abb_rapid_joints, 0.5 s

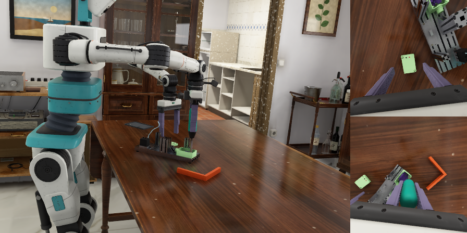R joints 91 10 -100 69 -86 81 -122, 534 -34 919, 1 0 -100, 0 -100 0, 37. L joints 76 48 -97 101 -104 72 9, 456 222 825, 5 -4 -100, -72 -69 -1, 95. Torso joints 396. Base. Camera 319 -1539 1292, 9 97 -21, 99 -8 7
T_ROB_R: MoveAbsJ [91.0,9.9,-100.2,68.7,-86.0,80.8,-121.8], vmax, fine, tool0;
T_ROB_R: g_MoveTo 36.7;
T_ROB_L: MoveAbsJ [75.9,48.2,-96.7,101.4,-104.2,71.8,9.4], vmax, fine, tool0;
T_ROB_L: g_MoveTo 94.9;
Set_torso [396.4];
Set_base [0.0,0.0,0.0];

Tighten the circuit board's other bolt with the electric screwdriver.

T_ROB_R: MoveAbsJ [90.5,9.9,-100.5,68.7,-86.3,80.2,-121.9], vmax, fine, tool0;
T_ROB_R: g_MoveTo 0.4;
T_ROB_L: MoveAbsJ [75.9,48.2,-96.7,101.2,-104.1,71.9,9.3], vmax, fine, tool0;
Set_base [-0.1,0.1,0.0];
